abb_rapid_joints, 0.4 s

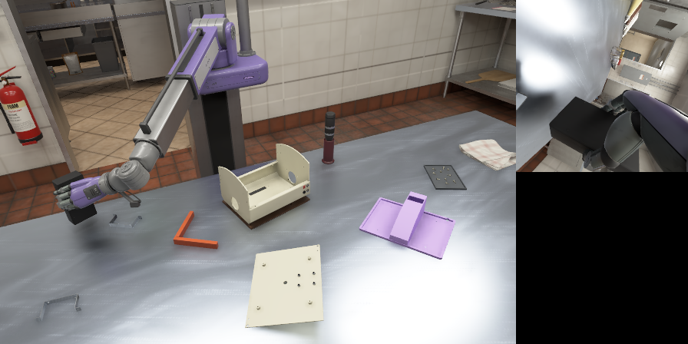R joints 35 72 266 -76 -73 29, 530 -585 105, -81 -44 -39, 48 -88 0, 71, tips 17 7 122, 22 93 122, 4 92 123, -12 92 119, -28 96 101. Torso joints 692. Base. Camera 1546 -331 711, -80 26 -53, 34 94 -6
MoveAbsJ [34.5,71.8,265.7,-75.9,-73.3,28.6], vmax, fine, tool0;
g_MoveTo 70.8;
Set_thumb [16.9,6.8,122.4];
Set_index [21.6,92.9,122.1];
Set_middle [4.4,92.3,123.2];
Set_ring [-12.0,92.1,119.3];
Set_little [-28.1,96.0,101.4];
Set_torso [691.8];
Set_base [0.0,0.0,0.0];

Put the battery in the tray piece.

MoveAbsJ [32.2,73.7,242.4,-71.3,-74.5,30.3], vmax, fine, tool0;
g_MoveTo 56.0;
Set_thumb [13.3,32.8,118.4];
Set_index [20.9,79.2,123.7];
Set_middle [4.2,85.2,123.0];
Set_ring [-11.5,87.9,119.5];
Set_little [-28.1,95.2,102.3];
